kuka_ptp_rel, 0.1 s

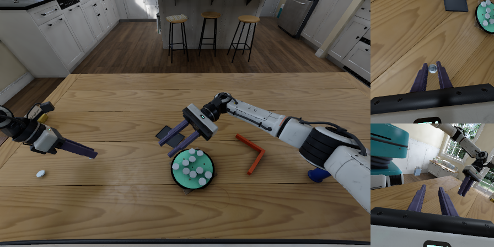R joints 60 20 -77 64 -36 84 -109, 377 58 151, -62 76 -18, 74 65 16, 38. L joints 79 83 -100 101 -68 57 -27, 408 359 60, 12 -45 -89, -57 -76 31, 26. Torso joints 342. Base. Head 0 50. Camera 147 0 546, 64 0 -77, 0 -100 0

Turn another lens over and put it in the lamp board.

R: PTP_REL {A1 -3.66, A2 -1.22, A3 2.49, A4 -0.84, A5 3.99, A6 -0.28, A7 -1.22}
L: PTP_REL {A1 -0.74, A2 0.87, A3 0.09, A4 0.49, A5 3.30, A6 -1.02, A7 5.36}
L: GRIP(23.9)
